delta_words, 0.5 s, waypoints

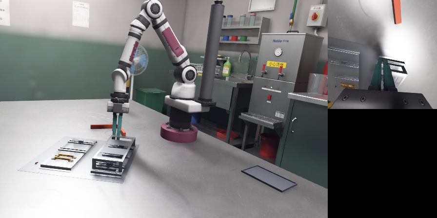R -154 344 936, 1 98 -21, 100 0 7, 4. Camera 376, 2 22 98, 100 -10 0

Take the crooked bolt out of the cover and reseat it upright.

R down 3 close 4
